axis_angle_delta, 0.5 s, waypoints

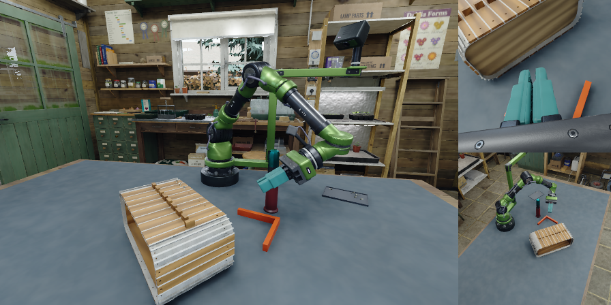R 347 196 141, 24 -83 -50, -96 -28 0, 6. Camera 864 198 366, -95 -17 -26, -18 98 0

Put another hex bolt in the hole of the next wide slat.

position: 4.2 -11.7 1.5; rotation: -0.88 -0.19 -0.43 17.5; gripper: 0.0
